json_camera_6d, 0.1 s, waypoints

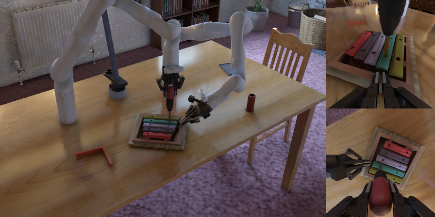R 33 -76 1782, -1 84 54, -97 12 -20, 35. L 106 60 1870, -79 58 22, -17 -55 82, 5. Camera 1126, 2 -83 -55
{"right": {"position": [0.033, -0.076, 1.782], "rotation": [0.236, 0.529, -0.815, -0.972, 0.120, -0.203], "gripper": 0.035}, "left": {"position": [0.106, 0.060, 1.870], "rotation": [-0.595, -0.608, -0.526, -0.166, -0.547, 0.821], "gripper": 0.005}}

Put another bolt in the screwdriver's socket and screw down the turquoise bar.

{"right": {"position": [0.033, -0.077, 1.781], "rotation": [0.235, 0.528, -0.816, -0.972, 0.123, -0.200], "gripper": 0.000}, "left": {"position": [0.106, 0.062, 1.871], "rotation": [-0.597, -0.604, -0.528, -0.175, -0.544, 0.821], "gripper": 0.008}}
